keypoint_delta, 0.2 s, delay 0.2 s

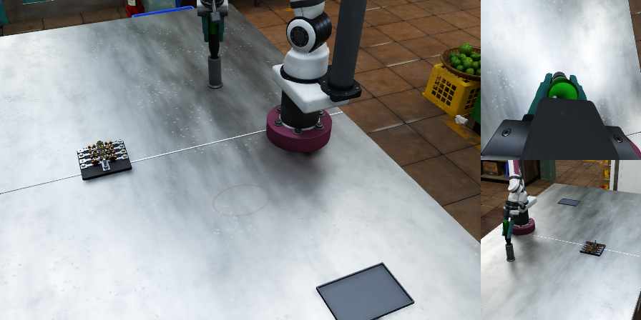R -76 574 1266, -2 93 37, 100 0 5, 31. Camera 728, 0 63 77, 100 0 0

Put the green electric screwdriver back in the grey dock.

R500515500532500502470500499
